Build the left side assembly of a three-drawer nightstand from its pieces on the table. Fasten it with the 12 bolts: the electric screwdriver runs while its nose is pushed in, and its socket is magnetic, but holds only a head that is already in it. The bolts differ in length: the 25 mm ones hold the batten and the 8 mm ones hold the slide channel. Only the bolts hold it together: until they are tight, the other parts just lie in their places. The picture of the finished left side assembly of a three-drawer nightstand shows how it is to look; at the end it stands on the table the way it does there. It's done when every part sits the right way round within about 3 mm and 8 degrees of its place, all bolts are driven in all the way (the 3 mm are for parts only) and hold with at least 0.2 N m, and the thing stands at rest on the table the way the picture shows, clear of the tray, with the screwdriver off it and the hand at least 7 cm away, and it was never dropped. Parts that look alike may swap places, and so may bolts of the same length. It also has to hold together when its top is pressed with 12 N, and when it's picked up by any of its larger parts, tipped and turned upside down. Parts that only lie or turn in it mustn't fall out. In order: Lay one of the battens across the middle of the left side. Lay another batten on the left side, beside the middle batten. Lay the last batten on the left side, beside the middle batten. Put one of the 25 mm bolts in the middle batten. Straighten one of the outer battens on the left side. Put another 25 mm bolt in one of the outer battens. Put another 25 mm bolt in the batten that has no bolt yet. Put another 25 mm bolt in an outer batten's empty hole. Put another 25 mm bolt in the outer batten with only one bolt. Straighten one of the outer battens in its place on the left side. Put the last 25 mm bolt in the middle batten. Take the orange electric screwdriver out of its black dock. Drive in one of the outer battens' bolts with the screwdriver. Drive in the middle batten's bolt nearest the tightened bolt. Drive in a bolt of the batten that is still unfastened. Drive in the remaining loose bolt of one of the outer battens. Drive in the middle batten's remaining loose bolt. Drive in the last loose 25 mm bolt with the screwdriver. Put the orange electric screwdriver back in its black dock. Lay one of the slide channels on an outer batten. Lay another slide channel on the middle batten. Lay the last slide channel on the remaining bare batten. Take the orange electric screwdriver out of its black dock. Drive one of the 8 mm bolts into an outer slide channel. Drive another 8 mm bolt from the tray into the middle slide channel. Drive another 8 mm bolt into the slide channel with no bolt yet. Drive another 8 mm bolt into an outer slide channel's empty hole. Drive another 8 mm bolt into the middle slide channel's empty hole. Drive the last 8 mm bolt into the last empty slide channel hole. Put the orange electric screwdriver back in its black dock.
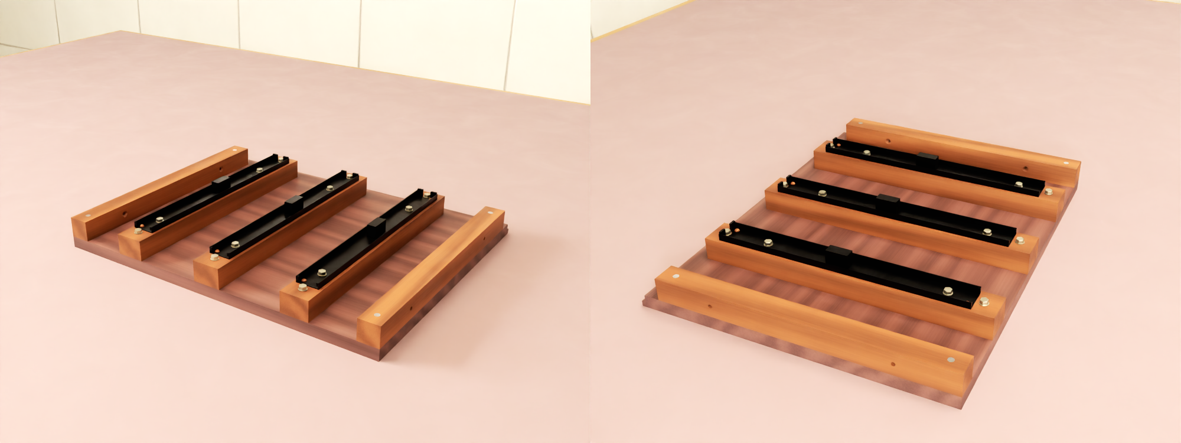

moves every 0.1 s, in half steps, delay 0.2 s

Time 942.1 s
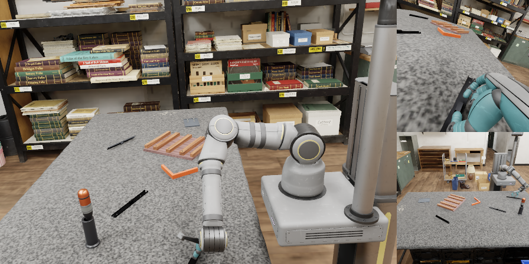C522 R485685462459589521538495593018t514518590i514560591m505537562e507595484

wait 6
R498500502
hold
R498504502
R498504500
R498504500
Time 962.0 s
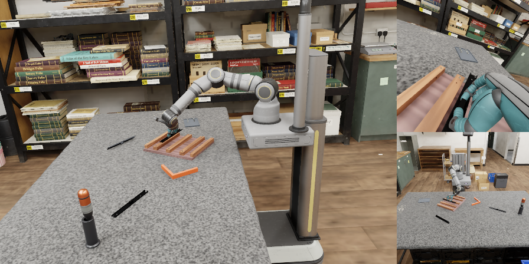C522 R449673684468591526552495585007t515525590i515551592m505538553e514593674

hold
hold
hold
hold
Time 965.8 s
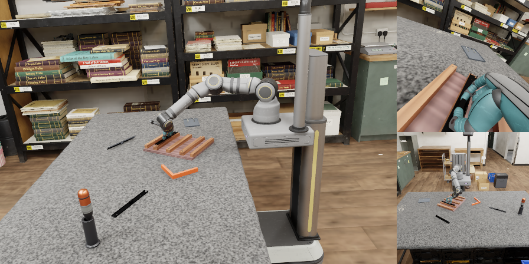C522 R442678687468591525552495586007t515525590i515551592m505538552e512601671

R500506500
R500506500
hold
R500504502
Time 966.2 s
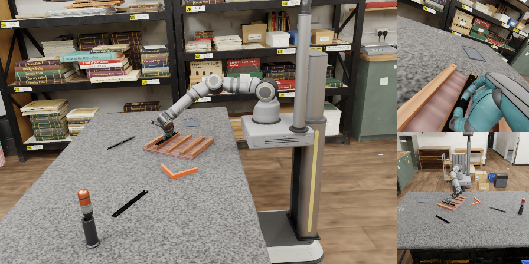C522 R442678687467591524551496586007t515525590i515551592m505538552e512601671

hold
R500504502
Ri501495498
R500500500
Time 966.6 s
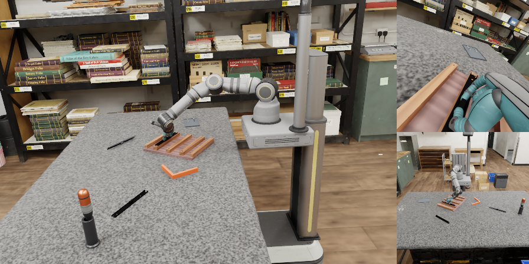C522 R442679687466591524551496586007t515525590i515551591m505538552e512601671

R500498502
hold
hold
hold
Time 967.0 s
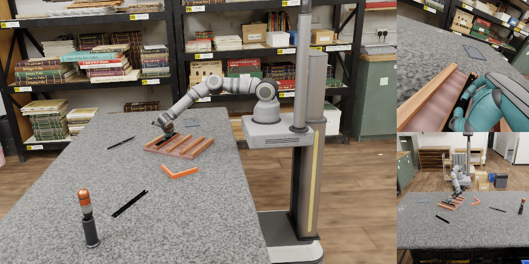C522 R442679687467591524551496586007t515525590i515551591m505538552e512601671

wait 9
Ri501496498
hold
hold
hold
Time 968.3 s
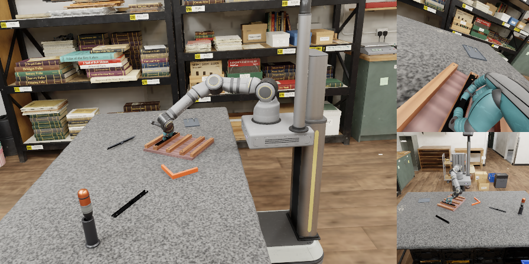C522 R442679687467591524551496586007t515525590i515551592m505538552e512601671

R500500500
R500502498
hold
R498504496
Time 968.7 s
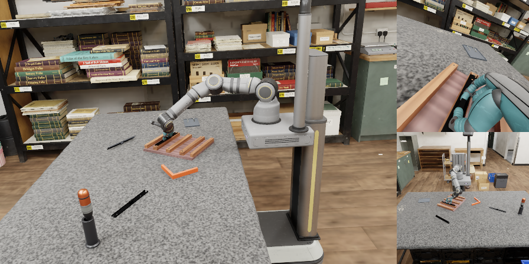C522 R442679687467591524551496586007t515525590i515551591m505538552e512601671

Ri500495498
R498502496
Rt500504499i501494498
hold
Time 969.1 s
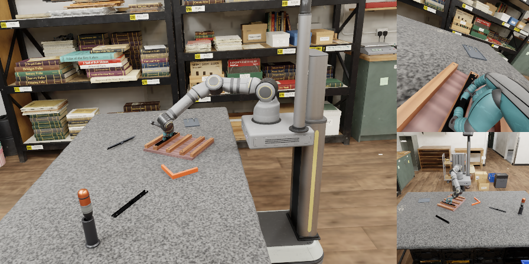C522 R442679686467591524551496586007t515525590i515552591m505538552e512602671

hold
R498500502
Ri500495498
R500500502
hold
R502502500m500500501
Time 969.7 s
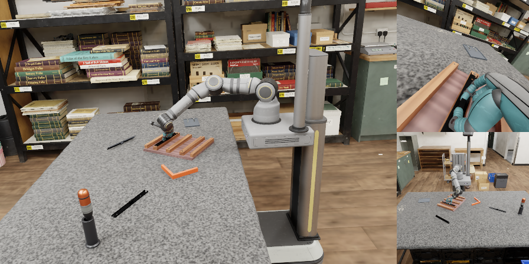C522 R442679686466591524551496586007t515525590i515551592m505538552e512602671

Ri501496498
Rt500503499m500500502
Rt500503499
Ri500497499m500499501
Rm500499501e499494490
hold
Rm500500501
hold
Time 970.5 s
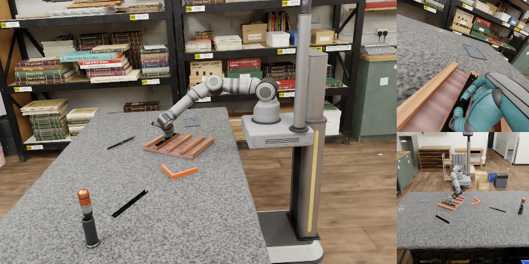C522 R442680686466591524551496586006t515525590i515551592m505537555e512602670

Rt500502499m500500501
Rm500500501
Rm500500502
Rt500502500i500498499
hold
Rt500501500m500500501
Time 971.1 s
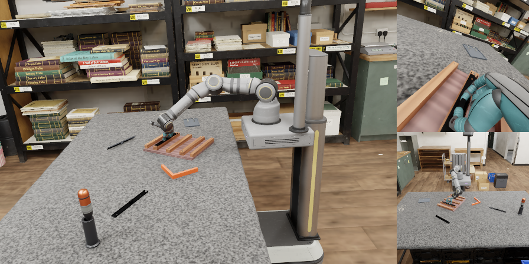C522 R442680686467591524551496586006t515526590i515550592m505537557e512601669

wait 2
Ri500499500
hold
Rt500499500i500501500
Rt500498500
Rt500497501i500502500
Rt500496501i500503500
Rt499493501i499507500
Rt499493501m500500502
Rt498494501m500500503
Rm500500503
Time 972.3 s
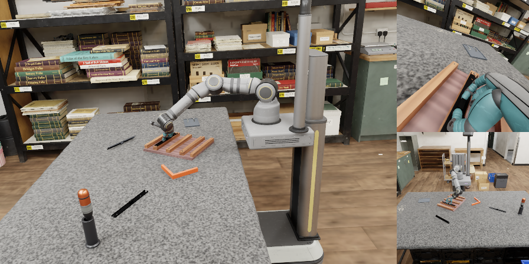C522 R442680686466591524551496586013t515521590i515556592m505537558e512601670

Rt498497500m500500502
hold
Rm500500501
hold
Rt498499501
Rt498500501
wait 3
Rt498500501
hold
hold
Rt498500500
hold
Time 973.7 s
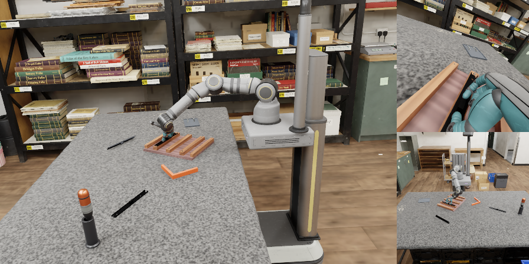C522 R442679686466591523551497586017t514519591i514559592m505537562e512601670

Rt498501500
hold
hold
R500502502
hold
hold
Rt499500500
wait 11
Rt500500501
hold
hold
hold
hold
hold
Rt499500500
hold
hold
hold
hold
hold
hold
hold
hold
hold
hold
Rt500499500
hold
hold
hold
hold
Rt500500501
hold
hold
hold
R500500502
R500498502
R500486502t499500500
R500472500
R500452500t500501500
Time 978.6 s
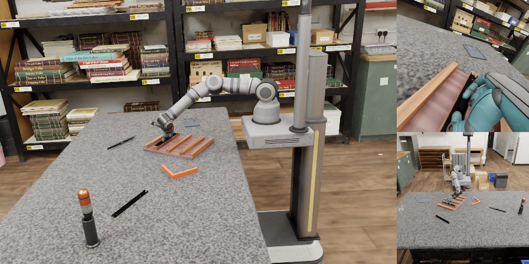C522 R442679686466591523551497586017t514519591i514559592m505537562e512601670

R502436500
R502426500
R502424502
R502436502t500501500
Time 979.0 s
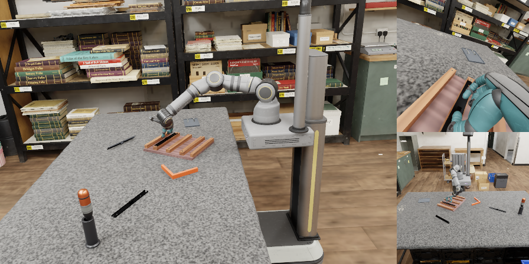C522 R442672686466591524551496586016t514519591i514559592m505537562e513597670

R500452502
R500470502
hold
R500494500
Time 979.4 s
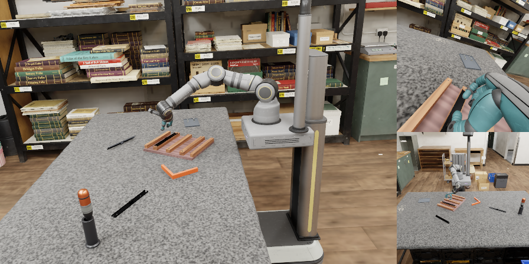C522 R442662686466591524551496586015t514520591i514559592m505537562e514590671

hold
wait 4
Rt500499501i500501502m500500501
Rt501494508i500508509m500501512
Rt501483513i501520513m499510529
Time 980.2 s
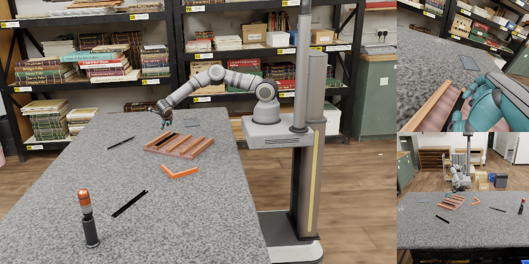C522 R442661686467591524551496586015t514520591i514559592m505537562e515589671

Rt501477511i502525509m498535539
Rt499478505i504520503m499545529
Rt498486500m500538512
Rm500523501
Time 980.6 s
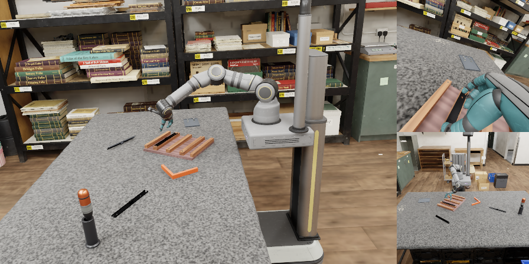C522 R442661686467591524551496586057t515500604i515583605m504557600e515589671

Rt499497499m500511500
hold
Rm500502500
Rt500499500
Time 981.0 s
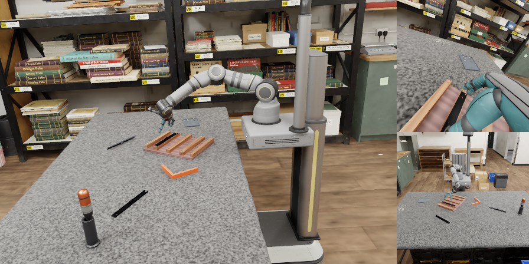C522 R442661686467591524551496586081t513490603i518587605m504589605e515589671

hold
R496498498502496500500
R491498495502492502500t500507501i500498500m500497500
R480496486504482504500t500512501i500492500m500492500
R469494479505474505500t500512501i500490500m500488500
R463492472507464507500t500512500i500492499m500488500
R458490467507458509500t500512500i500491499m500488500
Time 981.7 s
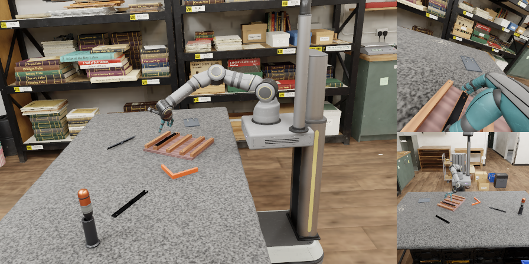C522 R441661685465591523547496588076t513496604i517583606m504586605e515589671

R453492463509452511500t500505500i500490500m500489500
R449492462507452511500t500505500i500495500m500495500
R447492462508450513500t500501500i500499500m499500500
R447492464506450513500t500507500i500497500m500499500
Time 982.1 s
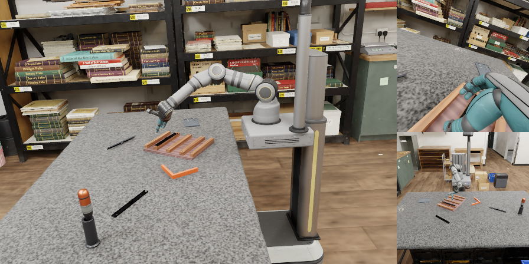C522 R434660680457588519528493596049t513509605i517570605m504571605e515587670

R450490466506450513500t501514498i500492499m500496499
R452490465504450514500t501519497i500488499m500493499
R450490466502452514500t500496500i500501500m500499500
R447490464502452516500
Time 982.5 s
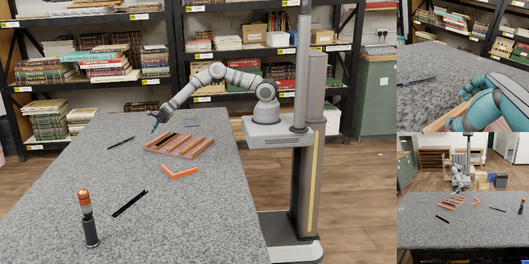C522 R426659674447584509502491600038t513516604i517565605m503568605e515585669

R443490464500452516500
R443492464500450516500
R444492466498450514500i500501500
R446492466498450514500
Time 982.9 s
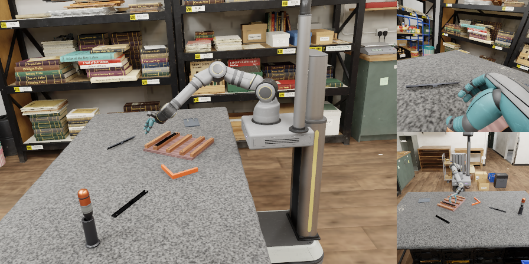C522 R417657668440580495477489597040t513514604i517565605m503566605e516585669

R446492468496450515500
R448494468496452515500e494528521
R452494471493454513500
R457494473493460511500
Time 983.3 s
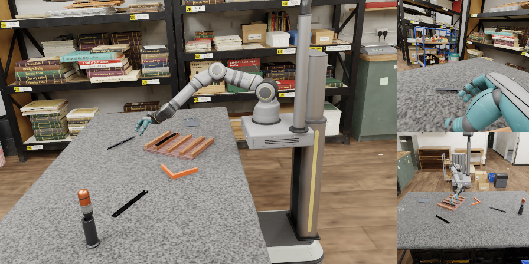C522 R408656662438575478453487587042t513512604i517566605m503567605e515587671

R467494480495470509500
R476496487497478506500
hold
hold
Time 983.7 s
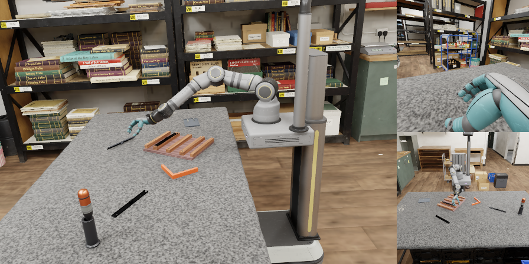C522 R401655657440571462435486575042t513512604i517566605m503567605e514591673

hold
hold
hold
hold
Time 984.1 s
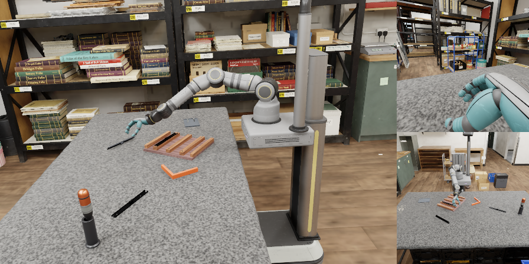C522 R400655656441570458432485571042t513512604i517566605m503567605e514593673

hold
B500497500
B501488500
B501474500
B502461500
B503450500
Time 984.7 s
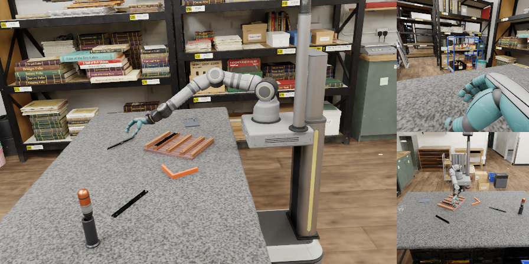C522 R399655658441570459432485571042t513512604i517566605m503567605e514593675

B504442500
B503437499
B503435499
B503436500
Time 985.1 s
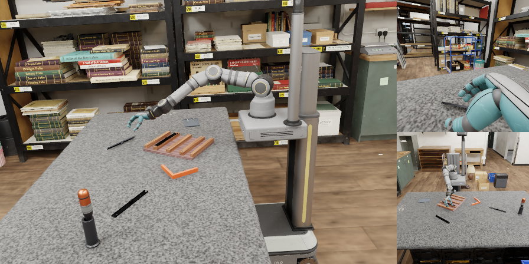C522 R398655681441570458432485572042t513512604i517566605m503567605e513593695

B504440500
B503447500
B502458500
B501471500
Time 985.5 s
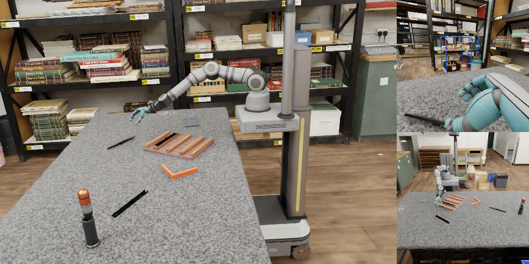C522 R396655707441569458432485572042t513512604i517566605m503567605e511593721

B501484499
hold
hold
hold
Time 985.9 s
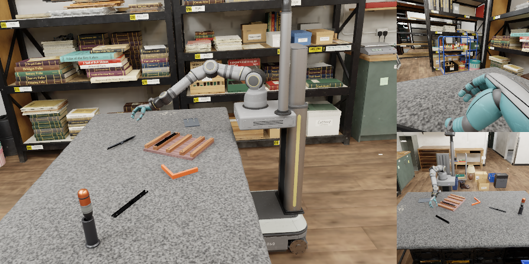C522 R396655718441569458432485572042t513512604i517566605m503567605e510593735

hold
hold
hold
hold
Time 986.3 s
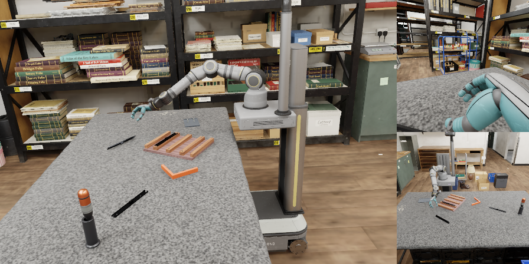C522 R396655718441569459432485572042t513512604i517566605m503567605e510593735

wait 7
R500502500
R500514500
R500532500e500532500
R500550502e500552500
R500564502e502568500
R500568502e502572500
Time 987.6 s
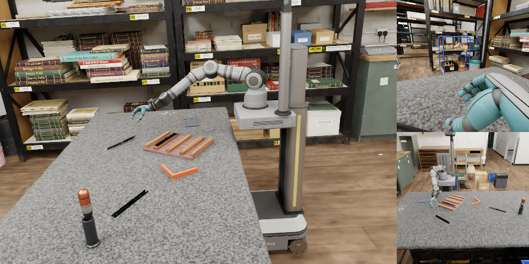C522 R396657717441570459432485572042t513512604i517566605m503567605e510594735

R500564500e502568498
R502550500
hold
hold
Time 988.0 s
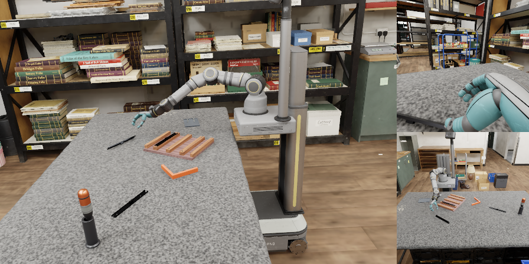C522 R396667718441570459432485572042t513512604i517566605m503567605e510605735

hold
hold
hold
hold
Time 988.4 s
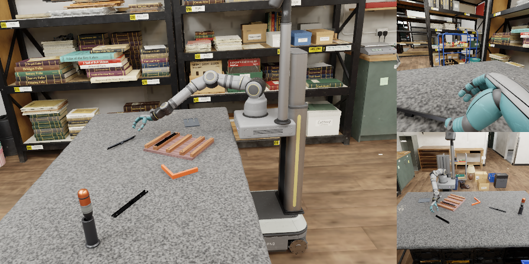C522 R396671718441569459432485572042t513512604i517566605m503567605e510608735

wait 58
R498500500
R496504498
R491510495
R481518488
R472526483
R470532481
